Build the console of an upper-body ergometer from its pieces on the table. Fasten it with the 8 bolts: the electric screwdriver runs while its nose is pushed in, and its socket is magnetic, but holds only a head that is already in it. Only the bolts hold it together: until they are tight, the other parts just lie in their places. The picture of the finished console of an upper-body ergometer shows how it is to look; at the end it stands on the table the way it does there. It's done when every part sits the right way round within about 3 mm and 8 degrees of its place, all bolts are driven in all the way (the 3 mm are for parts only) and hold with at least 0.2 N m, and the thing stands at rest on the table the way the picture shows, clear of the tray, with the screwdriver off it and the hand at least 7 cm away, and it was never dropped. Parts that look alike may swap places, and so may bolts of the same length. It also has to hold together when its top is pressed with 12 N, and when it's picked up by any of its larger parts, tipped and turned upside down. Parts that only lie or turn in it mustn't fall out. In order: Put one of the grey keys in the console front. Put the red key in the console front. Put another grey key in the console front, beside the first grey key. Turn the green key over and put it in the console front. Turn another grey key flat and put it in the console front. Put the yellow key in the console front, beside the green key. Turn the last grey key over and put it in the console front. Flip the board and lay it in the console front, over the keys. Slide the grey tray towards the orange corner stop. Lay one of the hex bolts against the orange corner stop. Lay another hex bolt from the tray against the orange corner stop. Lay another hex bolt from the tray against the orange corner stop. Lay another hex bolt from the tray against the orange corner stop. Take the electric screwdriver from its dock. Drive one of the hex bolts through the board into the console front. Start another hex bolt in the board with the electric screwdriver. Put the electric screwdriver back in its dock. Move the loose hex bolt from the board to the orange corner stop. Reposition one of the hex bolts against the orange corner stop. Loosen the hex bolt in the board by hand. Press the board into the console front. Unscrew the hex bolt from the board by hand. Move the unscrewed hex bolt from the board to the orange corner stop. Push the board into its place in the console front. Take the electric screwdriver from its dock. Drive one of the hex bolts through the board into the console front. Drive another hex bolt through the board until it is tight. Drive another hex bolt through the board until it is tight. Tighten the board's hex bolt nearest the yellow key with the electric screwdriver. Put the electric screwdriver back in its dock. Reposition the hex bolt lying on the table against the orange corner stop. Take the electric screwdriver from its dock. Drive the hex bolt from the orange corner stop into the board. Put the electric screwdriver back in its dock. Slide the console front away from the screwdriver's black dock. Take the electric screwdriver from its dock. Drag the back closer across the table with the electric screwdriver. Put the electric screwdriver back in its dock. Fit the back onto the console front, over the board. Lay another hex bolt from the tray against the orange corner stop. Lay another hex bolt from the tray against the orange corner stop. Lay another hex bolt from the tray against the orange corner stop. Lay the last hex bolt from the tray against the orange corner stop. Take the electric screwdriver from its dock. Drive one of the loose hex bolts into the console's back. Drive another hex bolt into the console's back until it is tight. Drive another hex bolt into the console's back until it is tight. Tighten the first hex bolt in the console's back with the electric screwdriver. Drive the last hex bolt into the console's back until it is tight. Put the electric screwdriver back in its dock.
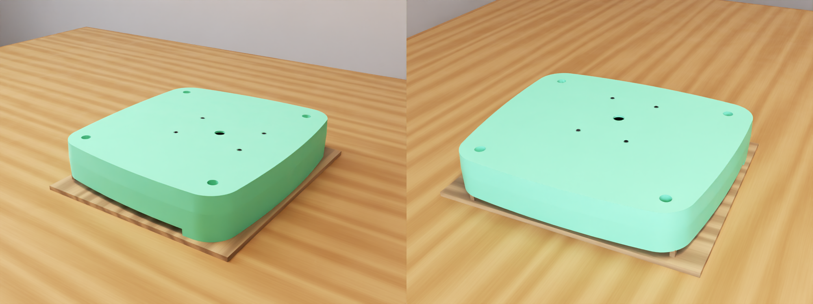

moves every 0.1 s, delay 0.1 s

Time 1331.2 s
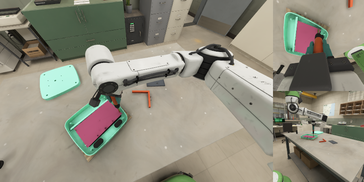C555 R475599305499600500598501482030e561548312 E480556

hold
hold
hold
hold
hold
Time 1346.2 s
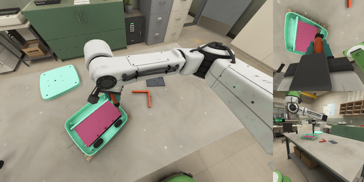C555 R475595306499600498598500482030e561545313 E480556

hold
hold
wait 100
R500500500
R500507499
R499513497
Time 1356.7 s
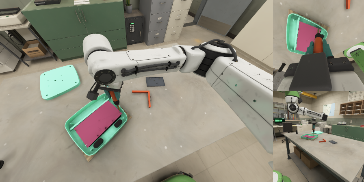C555 R475594307499600498598501482030e561546313 E480556

R499514497e500506499
R499511498
R500506500
hold
hold
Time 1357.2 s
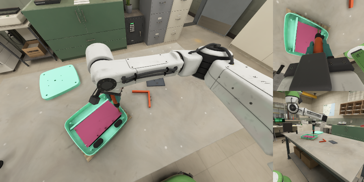C555 R475599306499600498598500482030e561548312 E480556

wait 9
R501498499
hold
R501500500
R501501500
R501501500
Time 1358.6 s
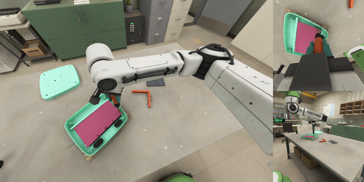C555 R475600306499600498598500482030e561548312 E480556

R500501500
R500501500
R500499500
hold
hold
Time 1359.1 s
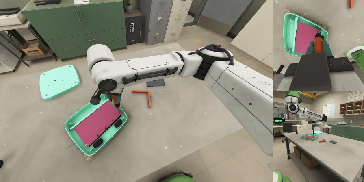C555 R475600306499600498598500482030e561548312 E480556

hold
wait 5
R500498500
R500497500
hold
R500498499
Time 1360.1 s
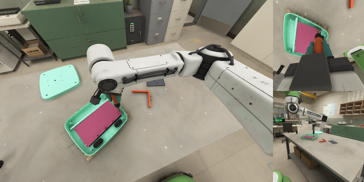C555 R475600306499600498598500482030e561548312 E480556

R500500499
R500501499
R500502500
R500499500
hold
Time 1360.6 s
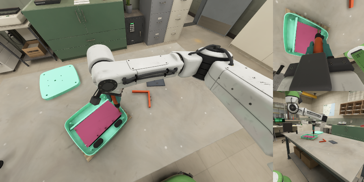C555 R475600306499600498598500482030e561548312 E480556

hold
hold
hold
hold
hold
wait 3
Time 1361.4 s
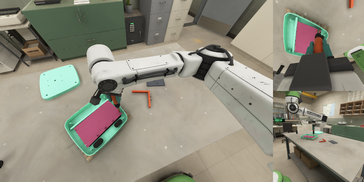C555 R475600306499600498598501482030e561548312 E480556

hold
hold
hold
hold
hold
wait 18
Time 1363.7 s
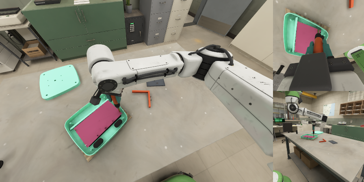C555 R475600306499600498598501482030e561548312 E480556

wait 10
R500499500500499500500
R500499500500494500500
R500499500500488500500
R500499500500486500500
R500499500500486500500
R500499499500486500500
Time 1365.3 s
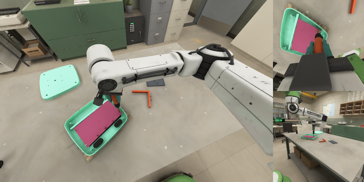C555 R475600306499600498600501498030e561548312 E480556

R500499499500485500500
R500499500500485500500
R500499501500486499500
R500499500500486499500e499493502
R500499500500486500500
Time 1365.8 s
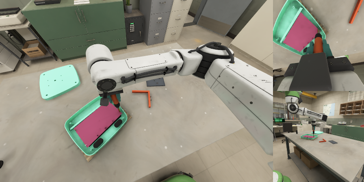C555 R475600306501600498596500527030e560546313 E480556

R501498500500486500500
R500498500500486500500
R500498500500485500500
R500499499500485500500
R500499499500486500500
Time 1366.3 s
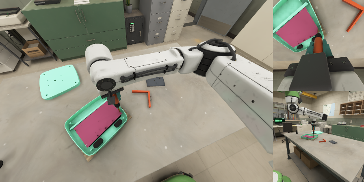C555 R475600306501600498586500551030e560544313 E480556

R500499500500487500500
R500499500500492500500
hold
hold
hold
hold
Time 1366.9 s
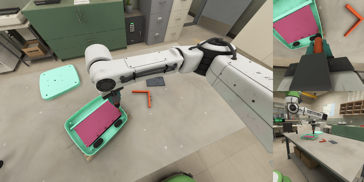C555 R475600306501600498579500561030e560544313 E480556

hold
hold
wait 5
R500500500
Re500497501
R500499500
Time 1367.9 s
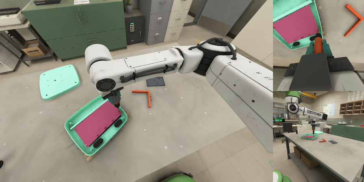C555 R475600306501600498579500561030e560544313 E480556

hold
hold
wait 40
R500498499
R500497499500502500500
R500496499500506500500
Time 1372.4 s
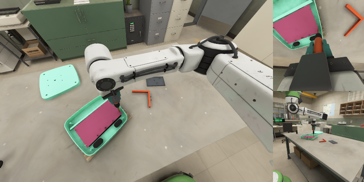C555 R475599306501600498580500560030e560542314 E480556

R500497500500513500500
R501498500500517500500
R501499501500517500500
R500499500500513500500
hold
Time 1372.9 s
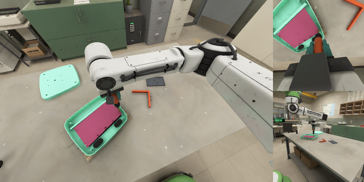C555 R475599306501600498592500539030e560544313 E480556

hold
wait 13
R500499501
R500500501
R499501500
R500501499
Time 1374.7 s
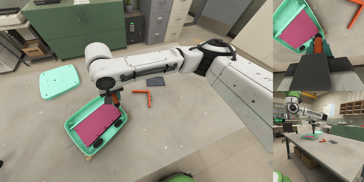C555 R475599306501600498593500537030e560545313 E480556

R501501500
hold
R501501500
R500499500
hold
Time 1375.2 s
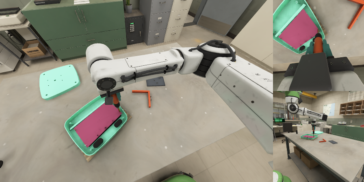C555 R475600306500600498593501537030e561545313 E480556

hold
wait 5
R500498500501501500500
R500497500501503500500
R500497500501507500500
R500498499500514500500
